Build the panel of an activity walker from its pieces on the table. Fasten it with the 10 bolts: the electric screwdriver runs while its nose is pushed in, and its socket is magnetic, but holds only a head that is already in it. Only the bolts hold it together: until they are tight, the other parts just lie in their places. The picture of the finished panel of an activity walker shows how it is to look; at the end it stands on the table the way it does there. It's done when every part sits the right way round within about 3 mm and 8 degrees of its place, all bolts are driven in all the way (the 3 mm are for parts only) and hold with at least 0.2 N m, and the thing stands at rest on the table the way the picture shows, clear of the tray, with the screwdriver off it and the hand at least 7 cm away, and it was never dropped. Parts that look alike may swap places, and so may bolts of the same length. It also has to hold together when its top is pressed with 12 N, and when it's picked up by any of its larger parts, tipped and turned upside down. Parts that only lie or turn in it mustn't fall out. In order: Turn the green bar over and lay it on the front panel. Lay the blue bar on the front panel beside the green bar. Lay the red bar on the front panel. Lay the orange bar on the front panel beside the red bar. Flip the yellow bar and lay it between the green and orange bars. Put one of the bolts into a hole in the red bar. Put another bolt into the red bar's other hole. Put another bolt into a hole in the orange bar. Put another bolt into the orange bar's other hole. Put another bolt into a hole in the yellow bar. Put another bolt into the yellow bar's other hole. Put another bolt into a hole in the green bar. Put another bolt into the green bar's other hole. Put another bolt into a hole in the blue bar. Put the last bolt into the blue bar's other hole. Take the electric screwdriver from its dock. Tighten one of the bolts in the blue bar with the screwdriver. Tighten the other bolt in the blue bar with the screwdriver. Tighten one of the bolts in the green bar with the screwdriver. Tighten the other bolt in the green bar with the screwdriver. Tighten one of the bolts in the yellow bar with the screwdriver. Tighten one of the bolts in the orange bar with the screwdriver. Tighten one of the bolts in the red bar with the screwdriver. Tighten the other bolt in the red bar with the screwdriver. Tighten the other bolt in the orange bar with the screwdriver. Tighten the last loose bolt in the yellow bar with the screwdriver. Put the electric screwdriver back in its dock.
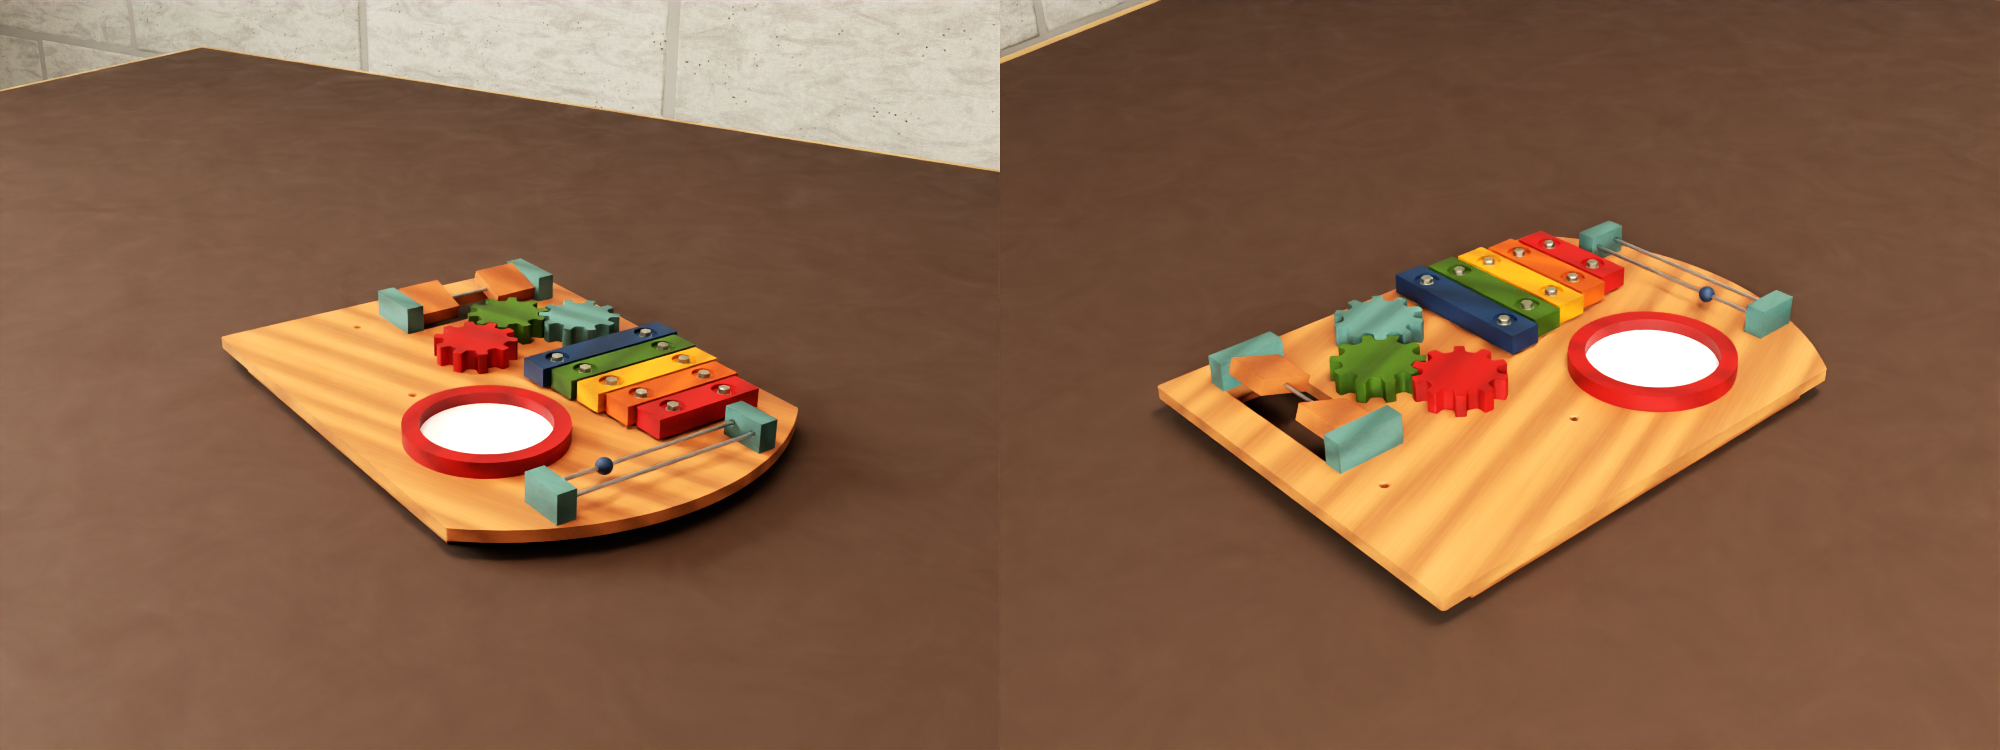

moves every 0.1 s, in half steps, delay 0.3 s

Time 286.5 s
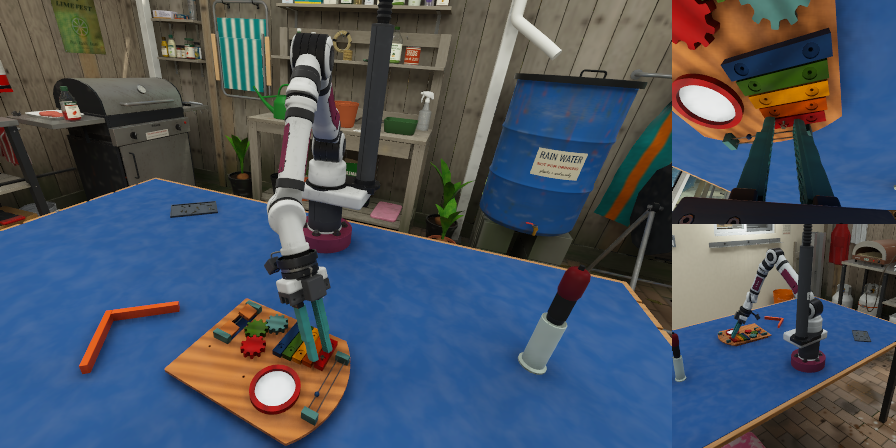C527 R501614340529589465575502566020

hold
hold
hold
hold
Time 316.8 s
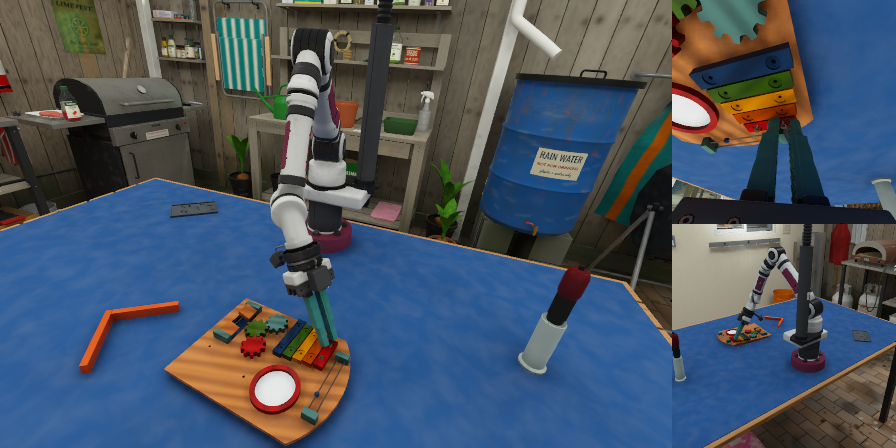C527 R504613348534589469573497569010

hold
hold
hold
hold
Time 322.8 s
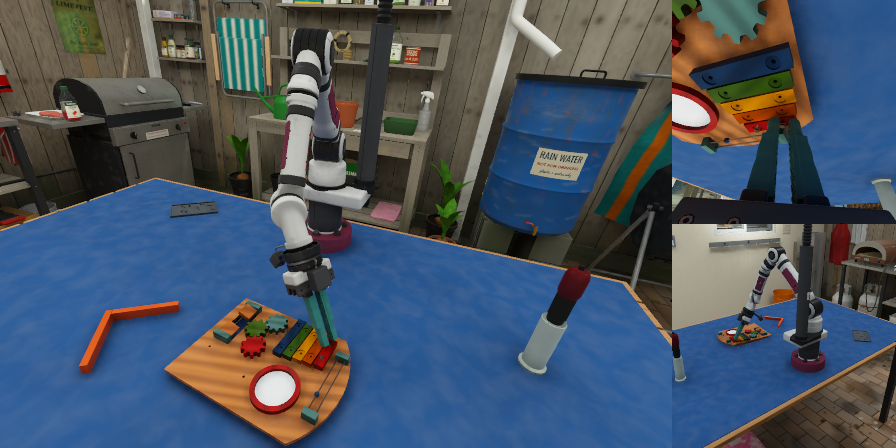C527 R504613348534589469573497569010

R478470505503510495500
R461466509505524493500
R443470514509536489500
R426480520512548482500
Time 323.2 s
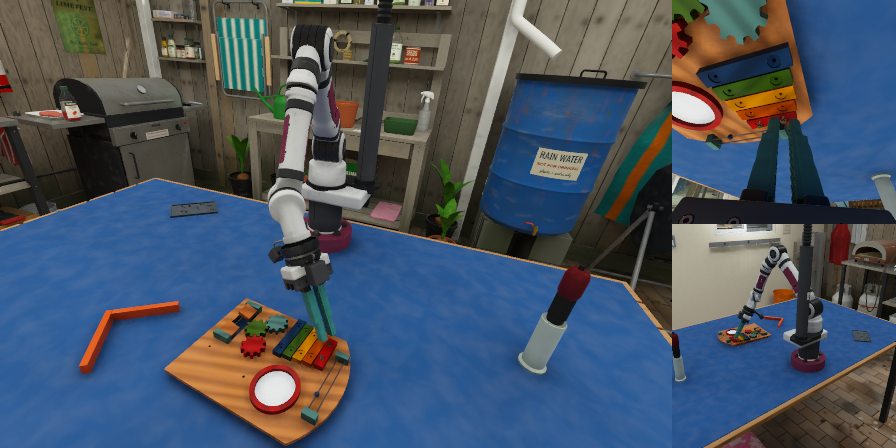C527 R503610348534589469574495567010

R412490524513558480500
R407496531513564480500
R408496533513564478500
R410496536511564476500
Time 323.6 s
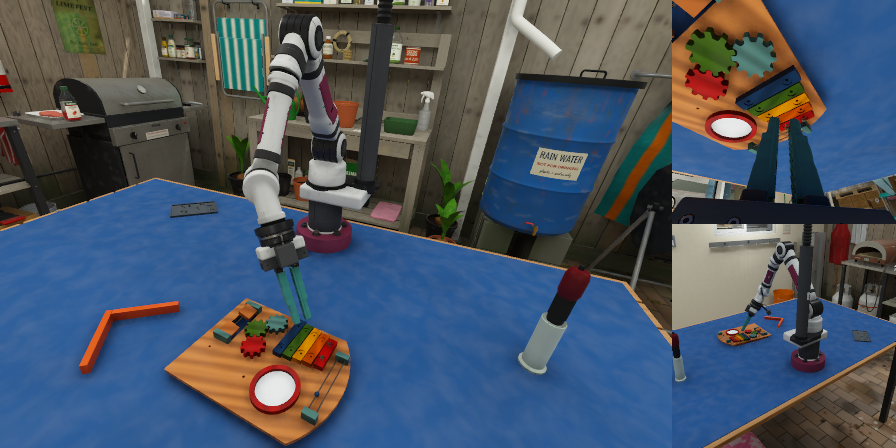C527 R489604352533587464589483541010

R413496540511564476500
R413496544511564476500
R414498548509564477500
R416500552507564477500
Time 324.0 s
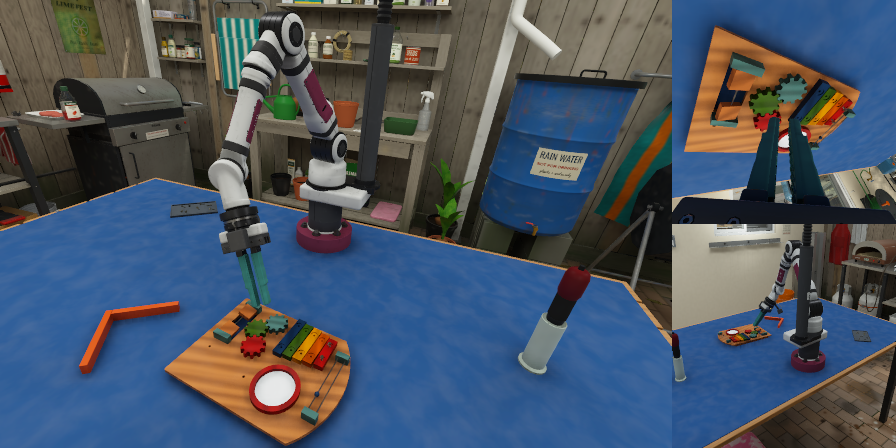C527 R469603359530585456593465494010

R416500554507564475500
R419502557507564475500
R424502561505564475500
R426500565502564473500
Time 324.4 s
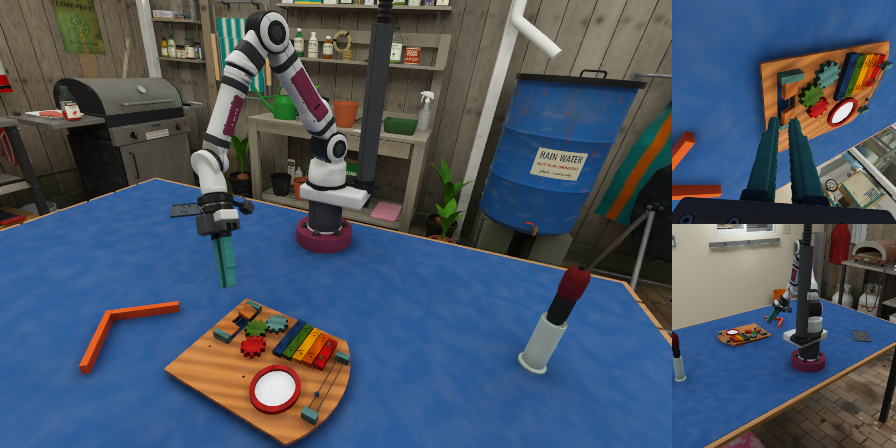C527 R451602370523582448572450452010

R427500569500564474500
R429502572500564474500
R432502576498564474500
R434502578496564474500
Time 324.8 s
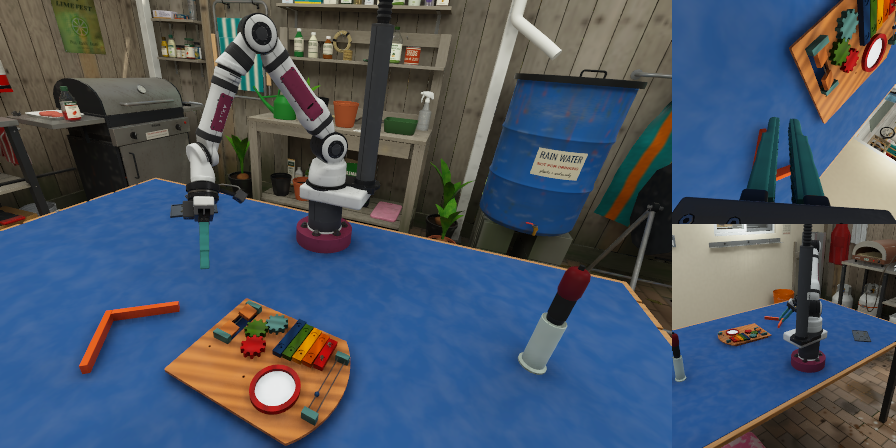C527 R434602383513580441530440426010

R436504581495564475500
R441504585494562473500
R445504588492562473500
R448504590491564475500
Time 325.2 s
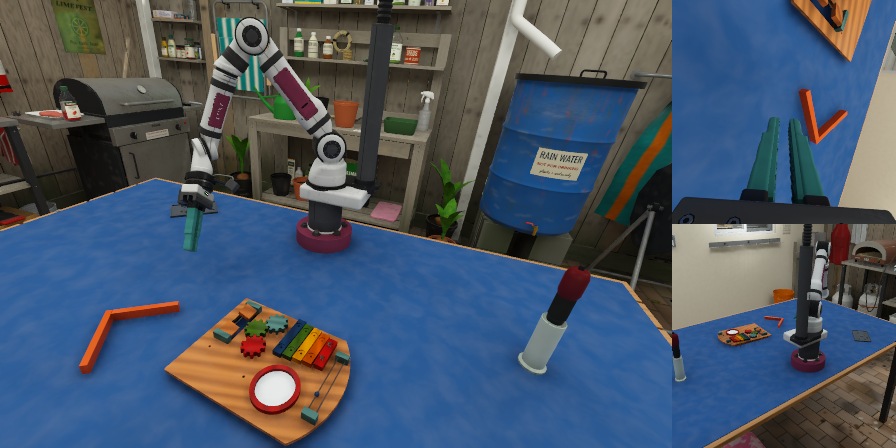C527 R420602400499576436481437425010

R450506592489564475500
R454508595487564476500
R457510597485562476500
R461508598483562478500
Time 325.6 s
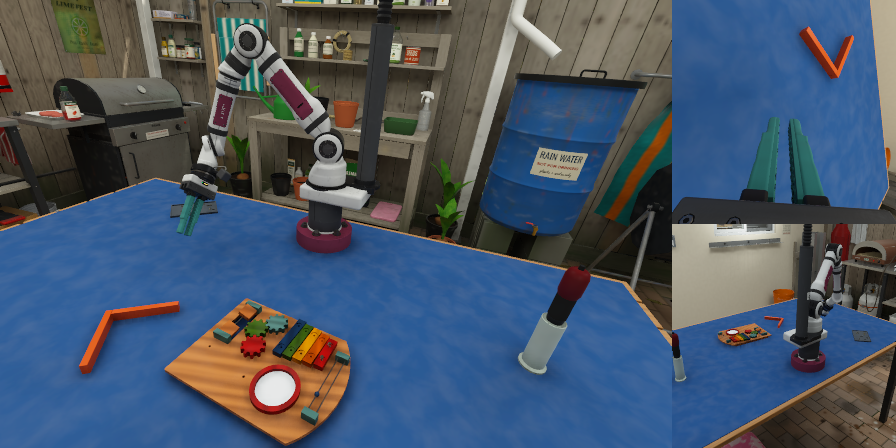C527 R408602419484573434438440449010

R465508602483562478500
R472510605481562478500
R476510608479560481500
R480512608477558483500
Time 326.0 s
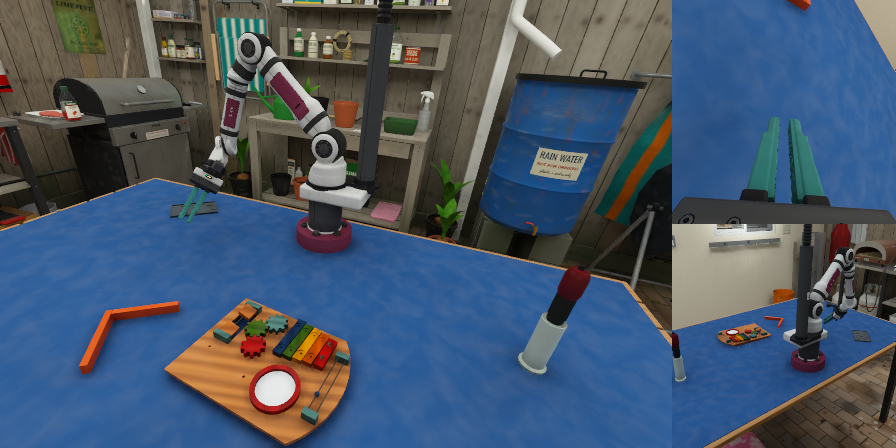C527 R400604440466569436414449491010

R484512605476558483500
R488512607476558483500
R495512610476558485500
R501514609474558487500
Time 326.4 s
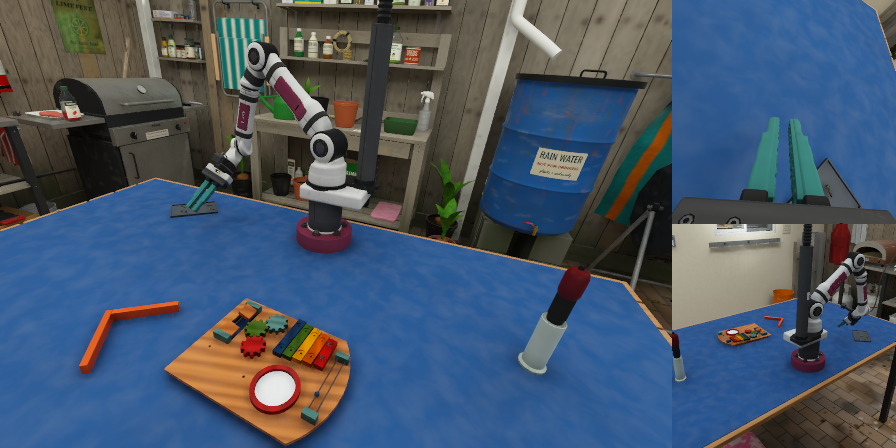C527 R395606463449564442414465537010

R504516606472556488500
R507520596474548489500
R509522580479540493500
R507526554487528496500
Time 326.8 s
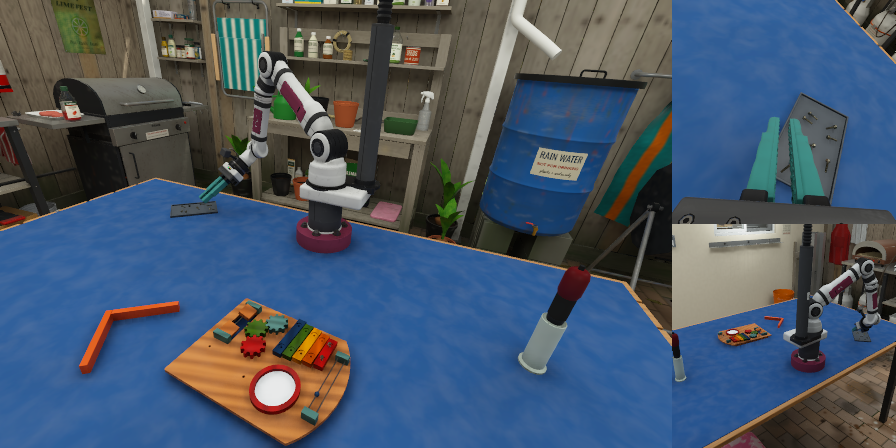C527 R394609486434560454435485575010

R504526530494516497500
R502520514498508498500
R501514506
hold
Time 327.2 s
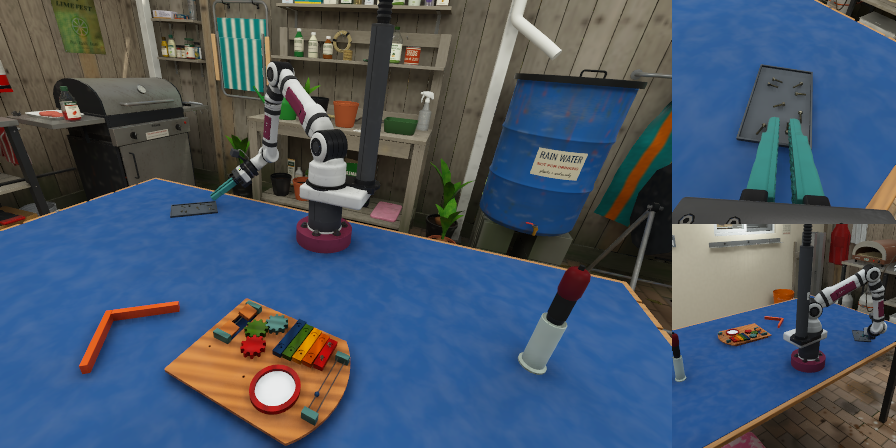C527 R396614501426557463455500590010

hold
hold
hold
hold
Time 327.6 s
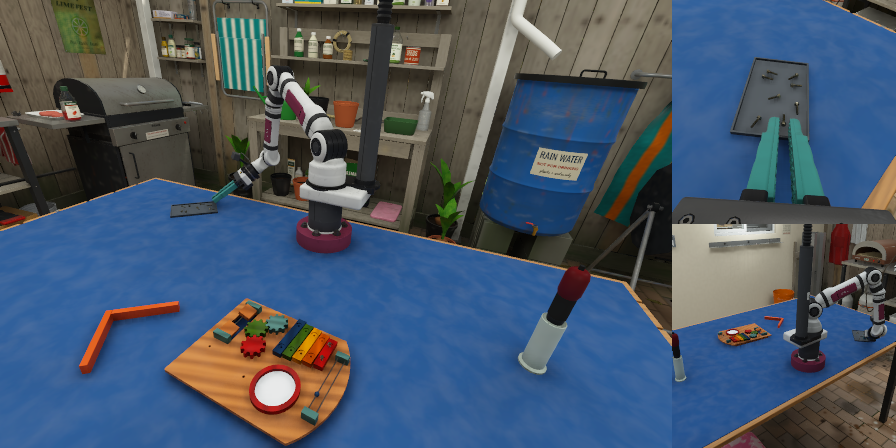C527 R396616502426557465458501591010

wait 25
R500502500
R498504498
R494506499
R492508497500498500500
R491510495
R489512493500498500500
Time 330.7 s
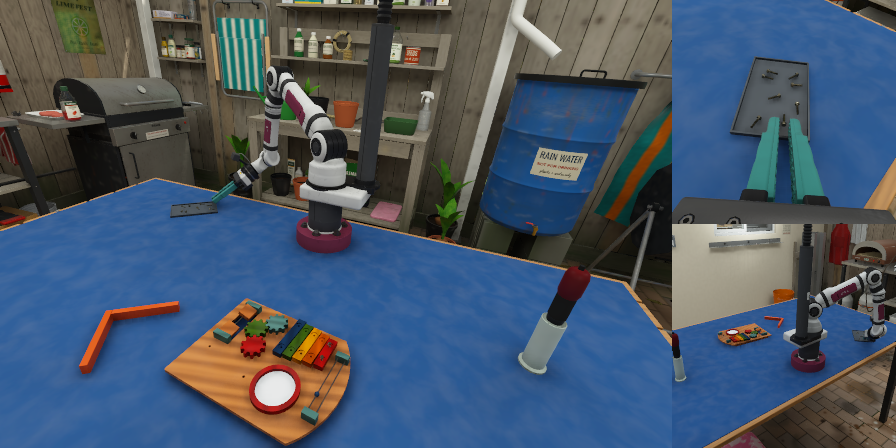C527 R396617502426557465458501591010

R489510493500498500500
R494506497
R498504498
hold
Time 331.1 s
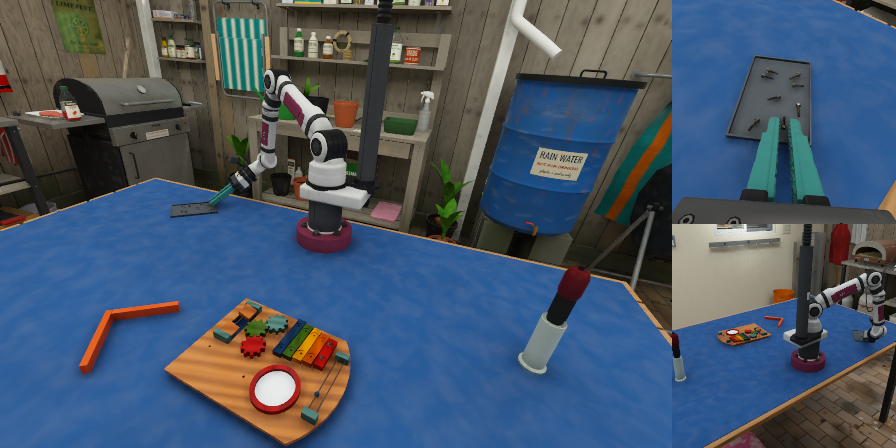C527 R393619501426557464456501590010

hold
hold
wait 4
R500502500
hold
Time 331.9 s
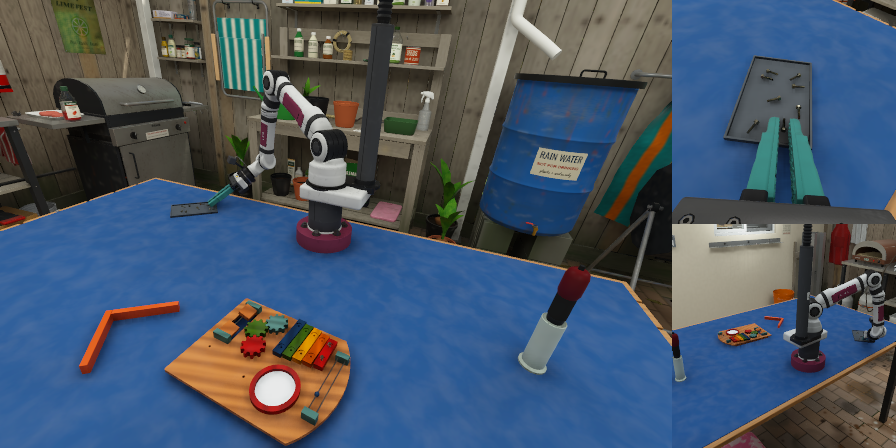C527 R393619501426557464456500590010

hold
hold
hold
R502502500500500500490
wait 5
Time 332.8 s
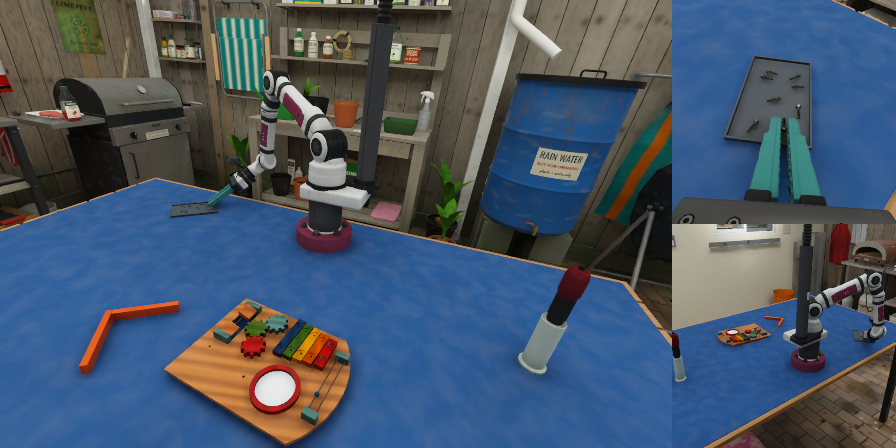C527 R393619501426557464456500590006

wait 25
R500498498
R500492500
R501482494502496500500
R502472482504490501500
R503466461510482503500
R506464439517470504500
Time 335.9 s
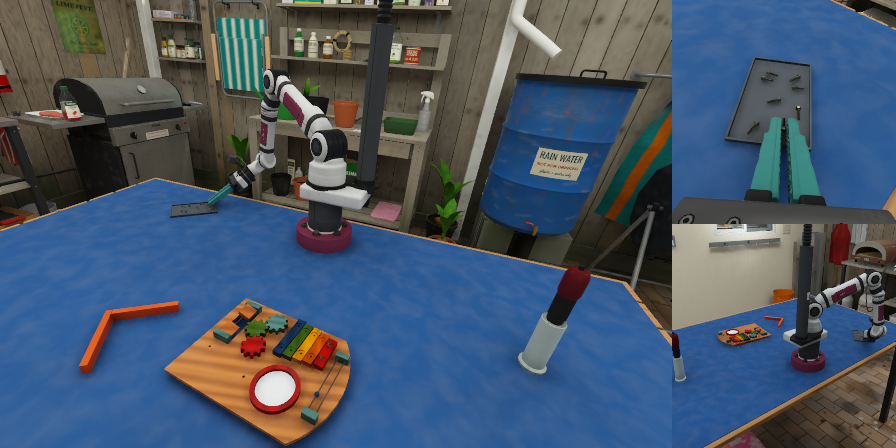C527 R393618500426557463456500590006

R509468418521458505500
R513478401523450507500
R518484393525444509500
R520486392524442511500
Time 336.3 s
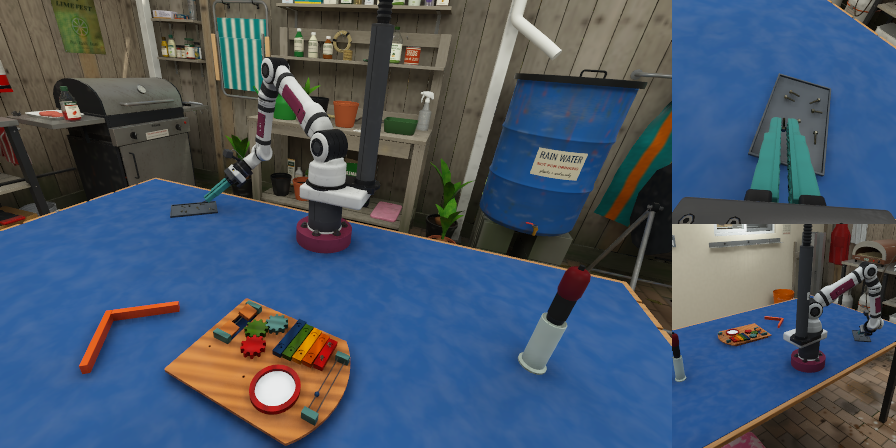C527 R394611490432560458441490580006

R524486392524440513500
R528488393522440515500
R532490395522438515500
R536490396521438517500
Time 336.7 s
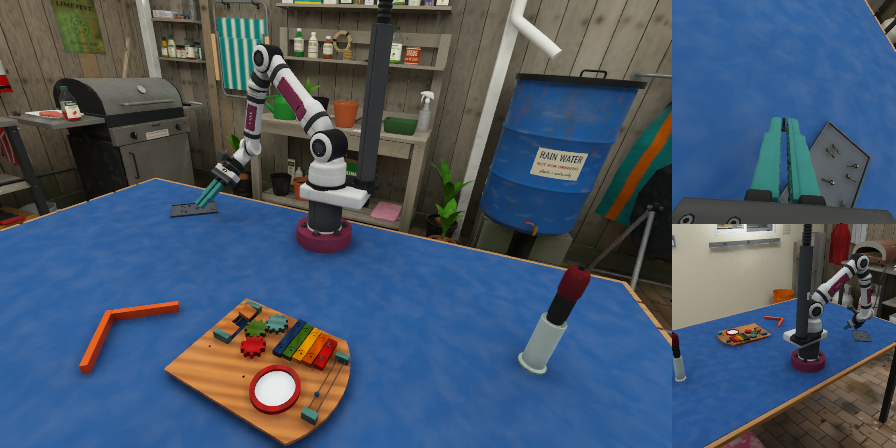C527 R398607468447565446416472548006

R541490400519436520500
R543490401517434520500
R545492403515434520500
R544492405513436522500
